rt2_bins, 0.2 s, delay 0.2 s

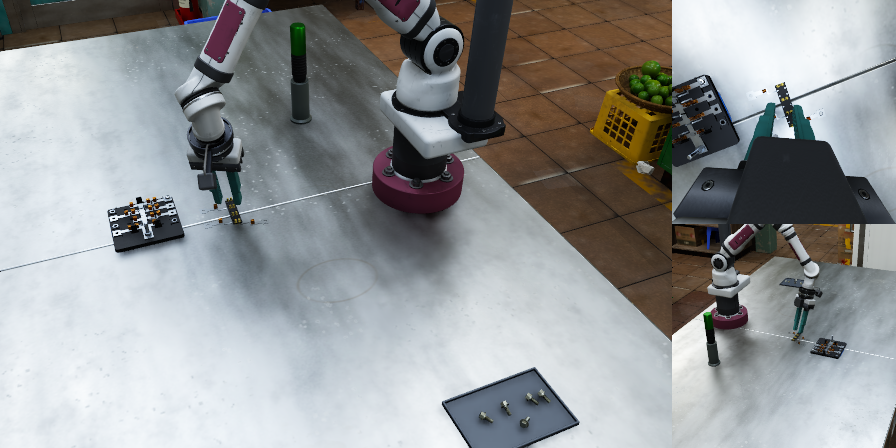R 355 -37 48, -13 -28 -95, -90 45 0, 23. Camera 518 875 728, -29 -72 -63, -93 37 0

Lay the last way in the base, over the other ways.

0 126 128 125 126 129 154 183
